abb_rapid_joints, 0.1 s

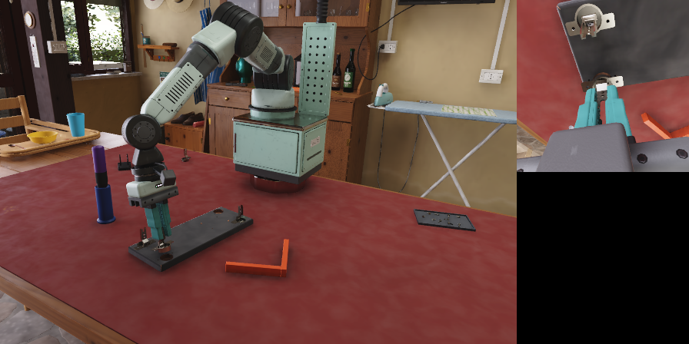R joints -16 66 -27 77 50 49 65, 586 17 834, 3 20 -98, -99 14 0, 12. Camera 1125 572 1240, -82 -47 -33, -51 86 2
MoveAbsJ [-15.6,65.8,-26.6,77.3,50.5,48.9,65.1], vmax, fine, tool0;
g_MoveTo 11.7;

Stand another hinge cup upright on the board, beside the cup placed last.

MoveAbsJ [-15.8,66.1,-26.5,76.9,50.5,48.8,65.5], vmax, fine, tool0;
g_MoveTo 0.0;
